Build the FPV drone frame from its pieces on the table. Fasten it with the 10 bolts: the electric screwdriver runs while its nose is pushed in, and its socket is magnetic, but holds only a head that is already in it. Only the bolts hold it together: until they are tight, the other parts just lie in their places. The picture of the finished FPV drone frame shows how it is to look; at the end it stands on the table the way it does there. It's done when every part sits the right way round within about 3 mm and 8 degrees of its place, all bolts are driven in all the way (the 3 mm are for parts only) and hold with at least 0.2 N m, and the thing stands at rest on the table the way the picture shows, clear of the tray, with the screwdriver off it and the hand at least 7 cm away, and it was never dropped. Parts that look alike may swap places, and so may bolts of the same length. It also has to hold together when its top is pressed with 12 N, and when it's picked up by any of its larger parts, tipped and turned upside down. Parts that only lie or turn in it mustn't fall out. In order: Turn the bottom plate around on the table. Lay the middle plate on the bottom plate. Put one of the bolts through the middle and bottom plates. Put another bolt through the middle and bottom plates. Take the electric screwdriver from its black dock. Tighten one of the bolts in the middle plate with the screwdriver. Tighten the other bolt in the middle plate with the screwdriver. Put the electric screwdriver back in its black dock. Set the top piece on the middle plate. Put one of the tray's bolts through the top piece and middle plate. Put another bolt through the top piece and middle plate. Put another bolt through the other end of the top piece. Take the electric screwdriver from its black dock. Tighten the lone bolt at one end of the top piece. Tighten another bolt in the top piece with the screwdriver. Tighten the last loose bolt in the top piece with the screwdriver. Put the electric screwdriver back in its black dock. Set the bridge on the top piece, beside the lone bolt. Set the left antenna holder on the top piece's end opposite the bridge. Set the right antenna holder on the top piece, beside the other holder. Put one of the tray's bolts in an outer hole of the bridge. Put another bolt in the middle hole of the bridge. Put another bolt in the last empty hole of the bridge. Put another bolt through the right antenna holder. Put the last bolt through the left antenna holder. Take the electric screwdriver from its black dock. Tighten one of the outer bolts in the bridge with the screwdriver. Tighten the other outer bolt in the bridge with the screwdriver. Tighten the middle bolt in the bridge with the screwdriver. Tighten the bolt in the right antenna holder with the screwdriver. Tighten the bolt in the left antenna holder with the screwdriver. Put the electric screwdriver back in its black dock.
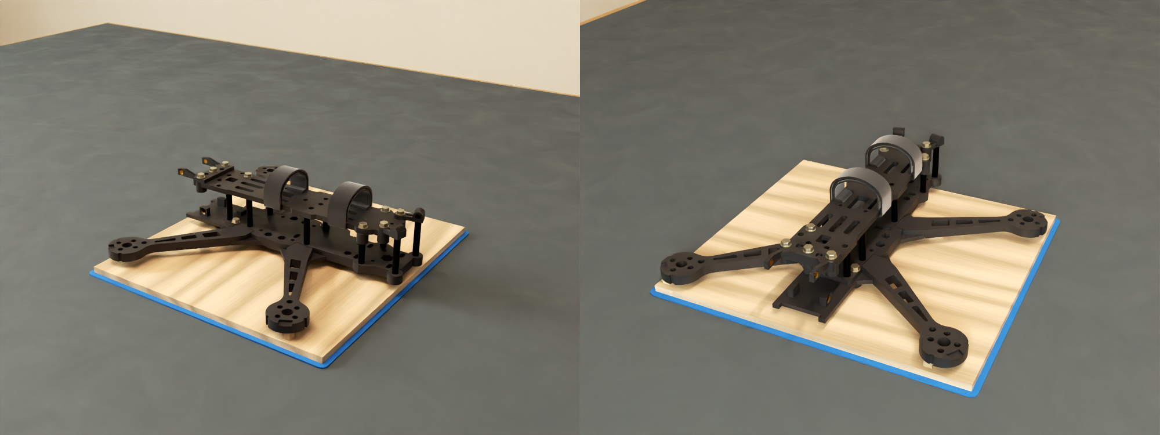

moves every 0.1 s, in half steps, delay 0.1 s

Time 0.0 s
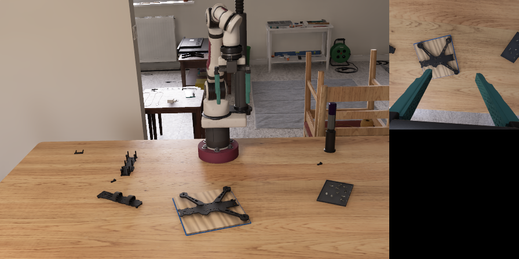C523 R522621587501600500600499492080

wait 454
R500496500
R500490500
R495492497503506499500
R490500493504514498500
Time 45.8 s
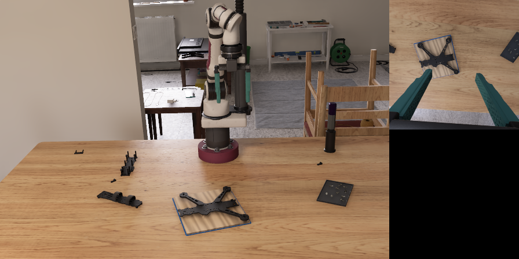C523 R522619587501600501600499491080

R482518488508522496500
R475538480510532492496
R468562476513542492500
R465580474513550492494
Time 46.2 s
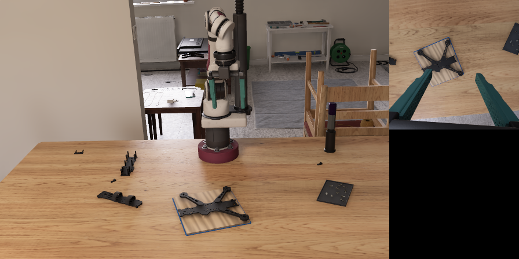C523 R516627583507600507595496469076

R463588473513554492500
R461590471513554492500
R461592471511556491500
R460592473511556491496
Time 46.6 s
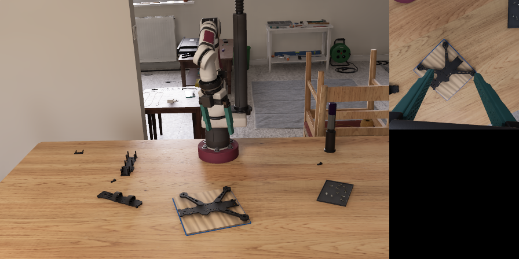C523 R508646577518598513575495434074

R460592473510556492500
R461594471510558492500
R465592474507554493500
R470588477506546494500
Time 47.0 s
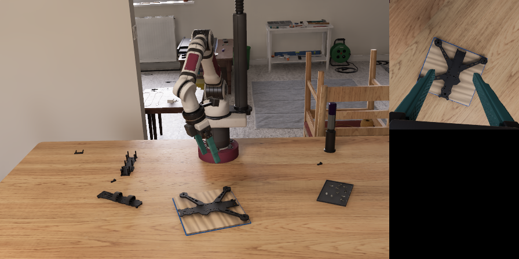C523 R500666571530595512542498409070

R478582483505534496500
R486576488504522498503
R492572494500512500500
R497572498
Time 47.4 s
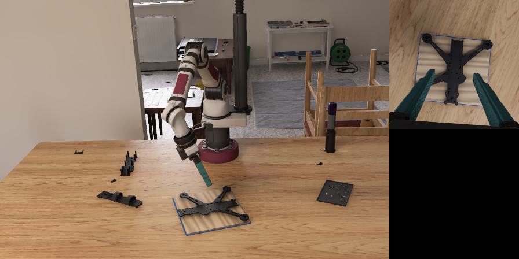C523 R497683569534594510524501403073

R498564499497502501495
R498554499
R500540500
R501526498499500502505
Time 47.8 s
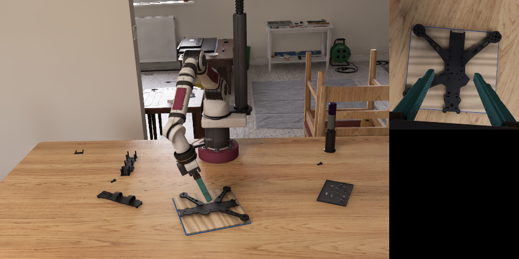C523 R496694569534594509524500403073

R501514498
hold
hold
hold
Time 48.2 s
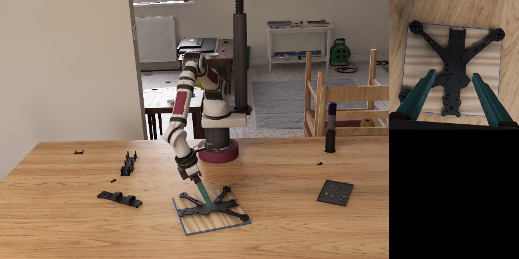C523 R497696569533594508524500403068

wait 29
R502504501
R503512499
R506522502
R509530501
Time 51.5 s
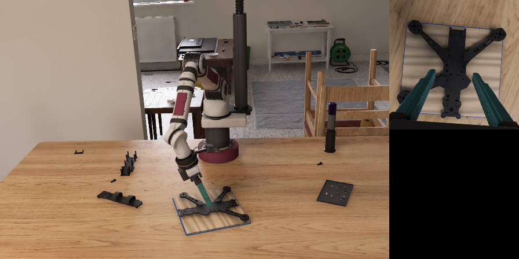C523 R497699569534594508524500403068

R509534501
R509532501499498502500
R506524502
R503516499500500500460
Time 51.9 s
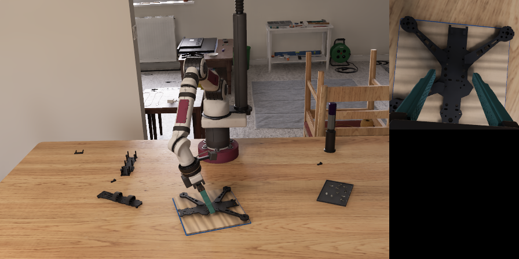C523 R499705569533594508525500403068

R500508500500500500460
R500502500500500500460
R500500500500500500460
R498500499500502500490
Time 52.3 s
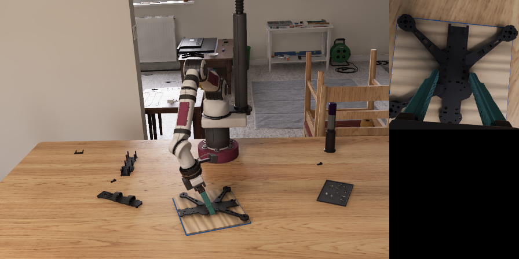C523 R499706569533594509525500403054

R497500498499502502490
R497500498499502502490
R497500498499502502490
hold
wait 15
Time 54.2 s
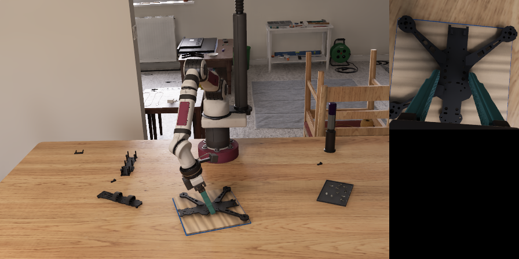C523 R500706569533594509524500403053

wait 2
R496500499
R496494499
R496484499
R496464499
R497448501500498500500
R500444500499490502500
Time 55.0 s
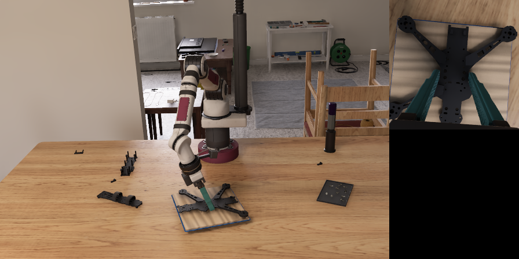C523 R499700569533594508524500403053

R500446500495480504500
R500460500491470506500
R500476500490460508500
R499490502489450509500
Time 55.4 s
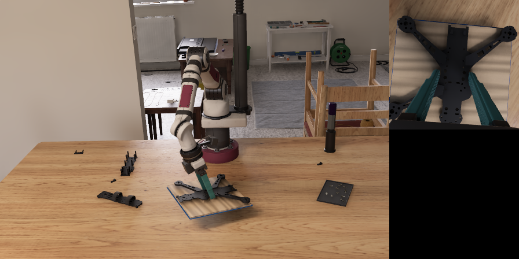C523 R499691569527596509545496411053

R497496501489446509500
R497498501491444510500
R497498501491444510500
R497500501492444509500
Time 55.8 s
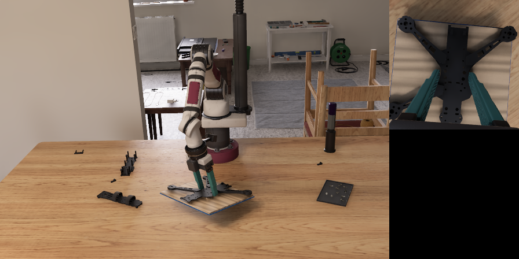C523 R499691570516598510574494433053

R497500501493444510500
R499498502495442511500
R499498502496442509500
R499498502497444508500
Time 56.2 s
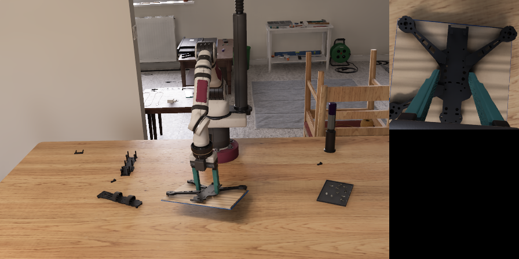C523 R498691570504600509597499475053

R496500502498444511500
R496500502499444509500
R497498501499442509500
R499498502502442508500
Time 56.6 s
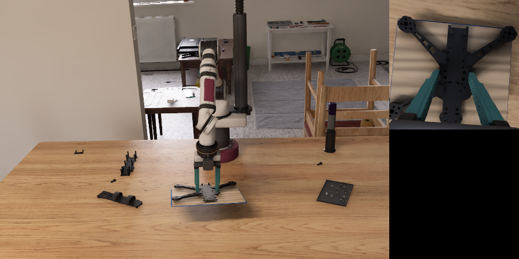C523 R497691570493600507598505518053

R499498502503442509500
R496500502503444509500
R497500501503444509500
R499498502506444509500
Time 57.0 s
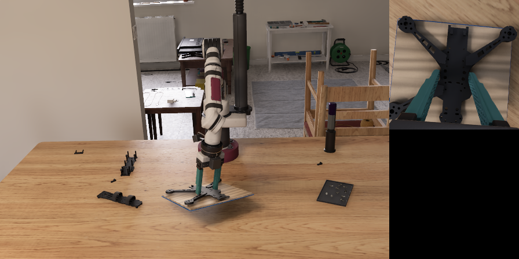C523 R497691571485599505584510553053

R498498503506444509500
R497498501506442509500
R499498502508442510500
R499498502510444509500
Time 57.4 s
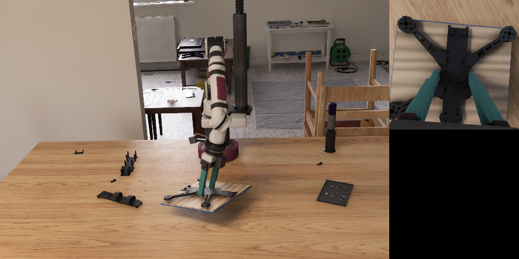C523 R496691571476597500548512587053

R498500503510444509500
R496500502510444509500
R497500501510446509500
R497502501509452508500
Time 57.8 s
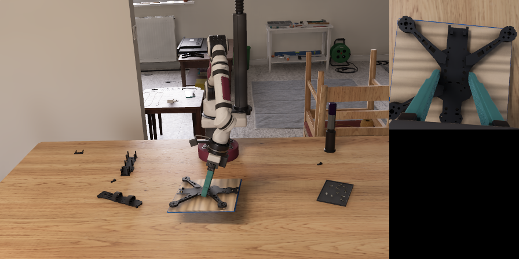C523 R496692572470595497508506600053

R499506502509458508500
R499514502506470506500
R500520500505482503500
R500524500503490502500
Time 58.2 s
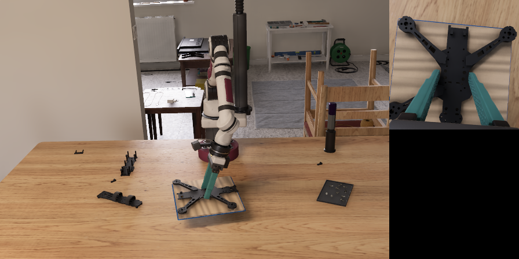C523 R495694572467594494485501599053

R500528500
R500530500
R500530500
R500528500498500499500
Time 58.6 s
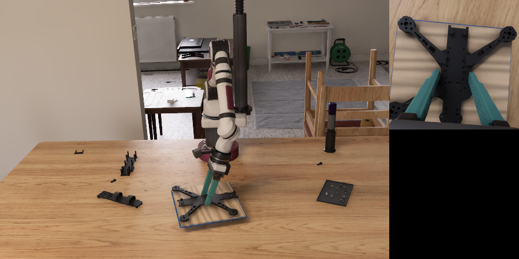C523 R495700572466594494482500598053

R502526501
R502520501
R500516500
R500508500
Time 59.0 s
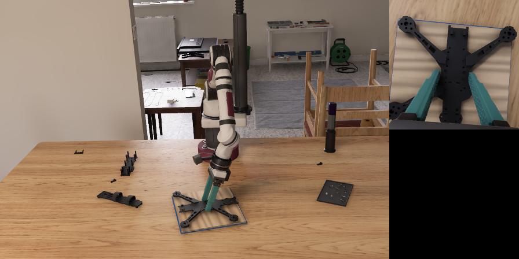C523 R495706572466594493482500598053

R500504500
R500504500
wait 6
R500506500501498498515
hold
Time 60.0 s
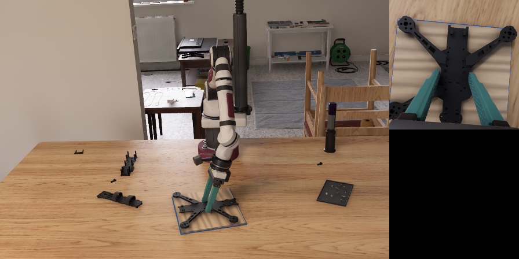C523 R495706572466594493482501598053

hold
R499502502500500500500
R500500500
R500492500
R500478500
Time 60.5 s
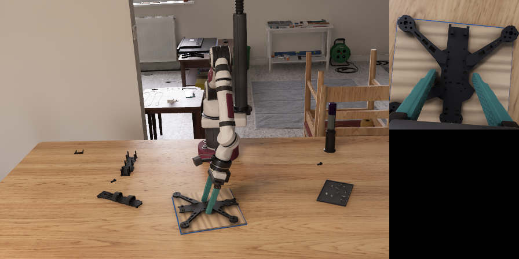C523 R495706572467594493482500598068

R500462500
R500456500
R500462500
R499474502
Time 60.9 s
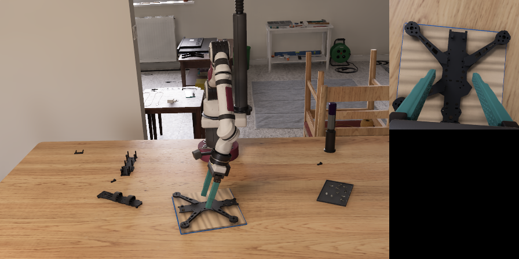C523 R495700572467594493482501598068

R500488500
R500496500
hold
hold
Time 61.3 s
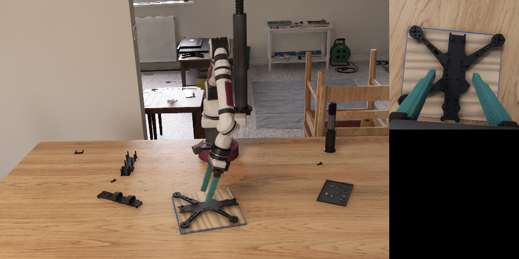C523 R495696572467594493482501598068

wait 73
R497492501
R492484502500502500503
R478478507500506500500
R461476512502512501494
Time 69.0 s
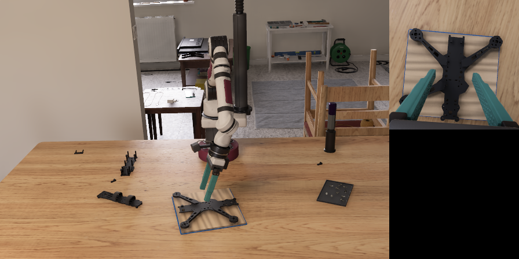C523 R493693572467594494484501599071

R441480520502518501500
R422488529500524500489
R411496539500528500500
R407500545501530503495
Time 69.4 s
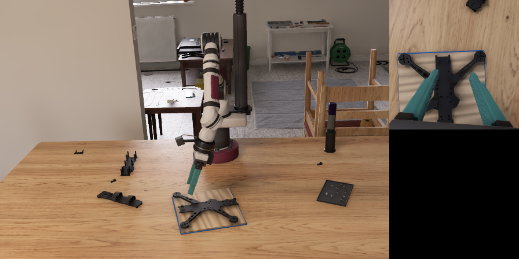C523 R478690578467594499500500600057

R406502550501532503500
R410502555502532501495
R413502562502532501500
R416502567501532503495
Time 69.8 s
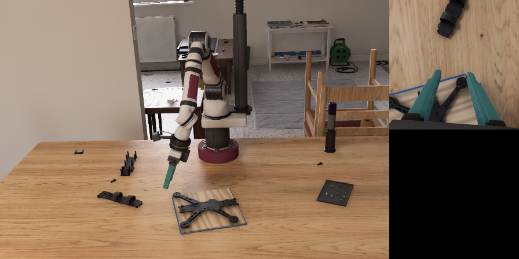C523 R459691590468594507523500597047

R420504572501532503500
R422504575503532502495
R426502581503534502500
R431502584501534503495
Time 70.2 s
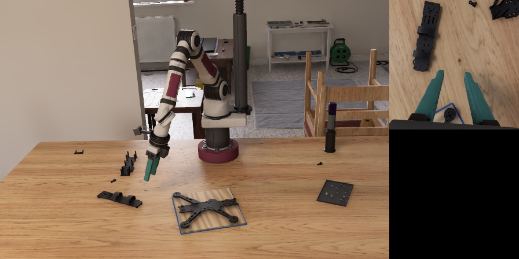C523 R445692604470594514542500591037

R436502587501534503500
R441502591503532502495
R449502593503532502500
R456502598502534501494
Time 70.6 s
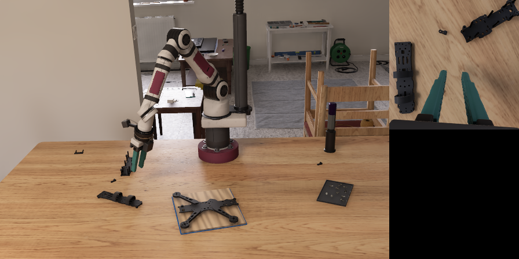C523 R432692622474594521562500578027

R462502600502536501500
R468502601502534501496
R473504600503532502500
R479508592503530502497
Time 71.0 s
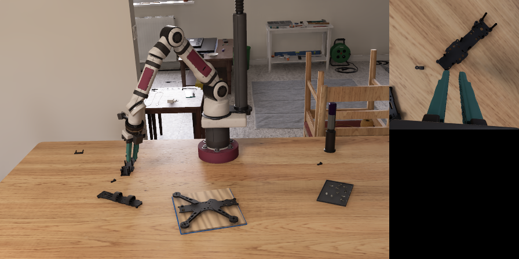C523 R424693646481594527581500558017

R486512575502526501500
R492514555502518501500
R496514531503510499500
R498514513502506501500
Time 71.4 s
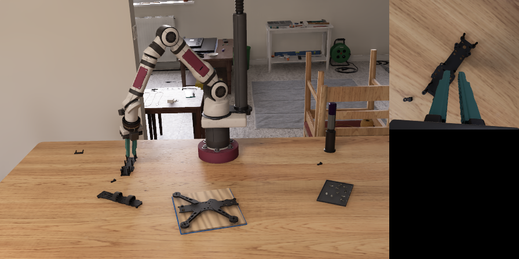C523 R422696658485594529589500546014

R499508504502502501500
hold
hold
hold
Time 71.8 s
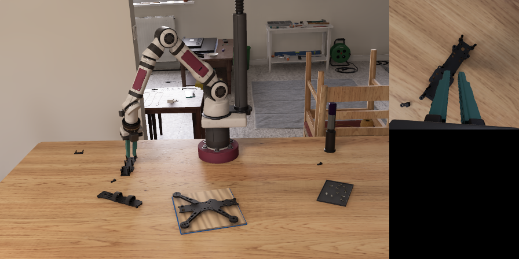C523 R421697659485594530589500545014

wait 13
R500502500
R500506500
R500514500
R500522500
R498528499
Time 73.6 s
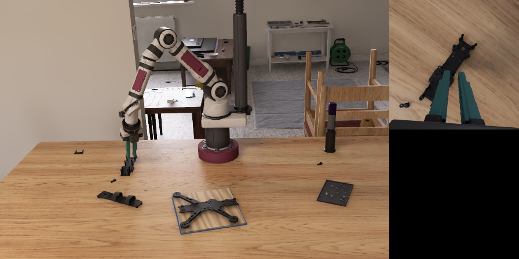C523 R421698659485594530589500545014

R499530497
R501528498
R500520500
R500512500500498500486
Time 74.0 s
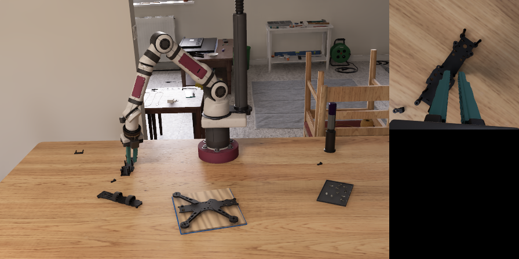C523 R421705658485594531589500545014

hold
hold
hold
hold
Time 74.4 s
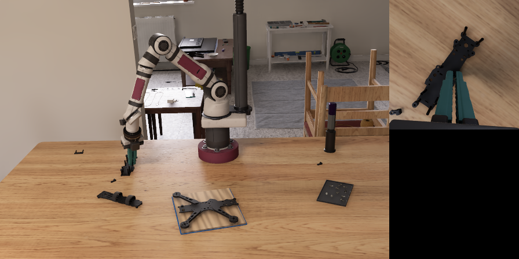C523 R421706658485594530589500546004

hold
hold
hold
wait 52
R500494500
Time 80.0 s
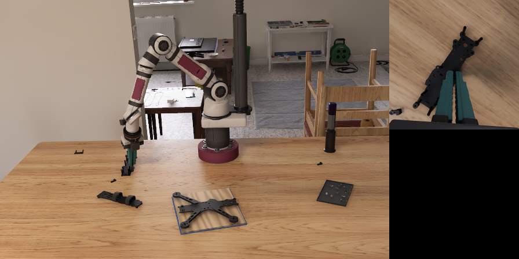C523 R421706658485594530589500546004

R500486500
R500476493499502502500
R502468482499506502500
R506466463498512503500
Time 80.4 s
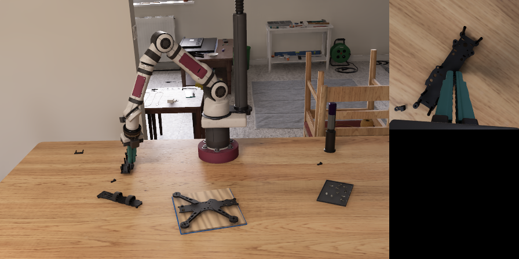C523 R422702657484594530589501545004

R509470443497516505500
R514480425494522506500
R520490410491528506500
R528498401489532505500
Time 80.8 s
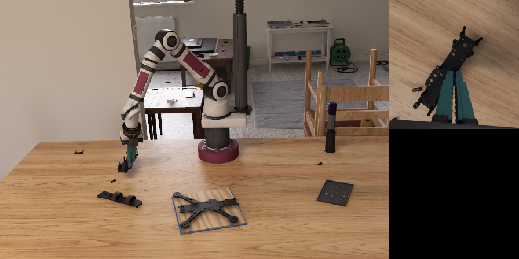C523 R424696642484594530595506530004

R534498400489534505500
R539498403488534504500
R545500405489532502500
R553500408489532502500
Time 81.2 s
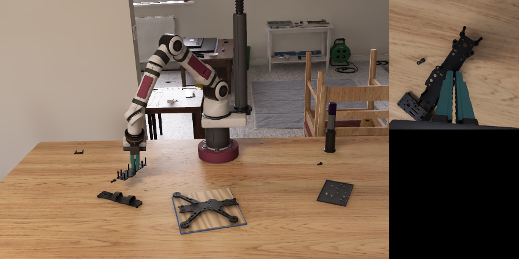C523 R431696623487595527599511508004

R559500409488534499500
R565500414489534498500
R569500419491534496500
R572498423492534494500
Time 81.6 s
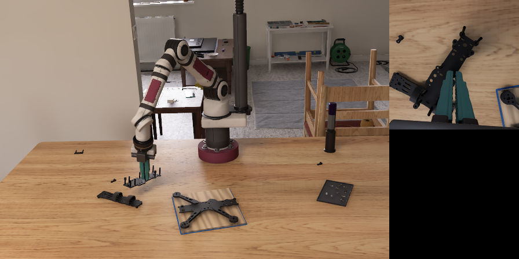C523 R446695602494597523597511481004

R574498427493534493500
R579500430494534494500
R584500433496534492500
R589500440498532492500
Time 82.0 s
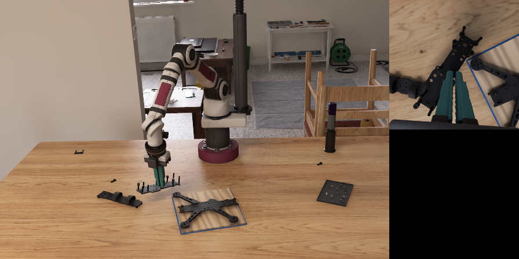C523 R460695589501598521591507460004

R590498445500532490500
R593500452501532488500
R597500457503532488500
R596500461506532487500
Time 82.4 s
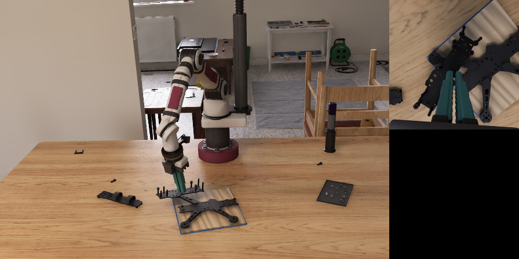C523 R481694577513597520578502438004

R596502466506530487500
R584506472505524489500
R569512479506520492500
R548518486504514493500
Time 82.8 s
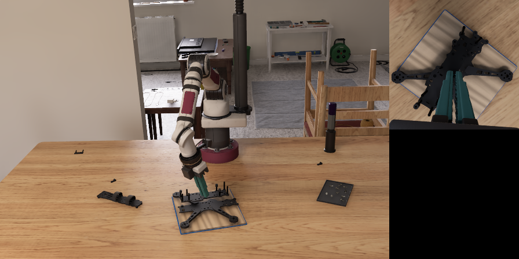C523 R499695571524595522566501425004

R527522492503508495500
R511520498
R503514499
R500508500
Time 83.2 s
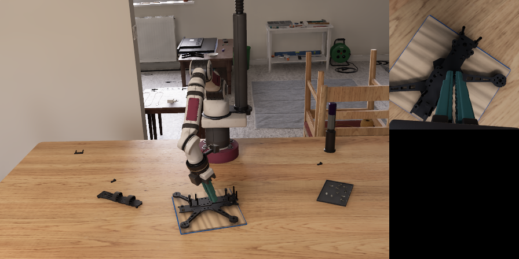C523 R503699569527594522563500423004

hold
hold
hold
hold
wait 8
